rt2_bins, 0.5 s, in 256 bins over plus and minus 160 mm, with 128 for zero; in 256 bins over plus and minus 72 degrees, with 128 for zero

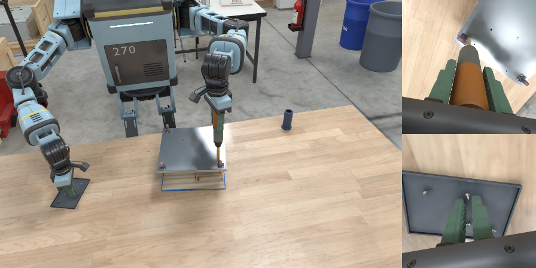R 550 -311 20, 0 0 -100, 100 4 0, 10. L 619 241 297, 0 0 -100, -98 -19 0, 34. Base. Camera 1445 56 927, -77 12 -62, 18 98 -4

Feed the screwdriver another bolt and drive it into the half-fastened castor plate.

0 128 128 124 128 128 128 232 129 128 126 128 128 128 253 128 128 128
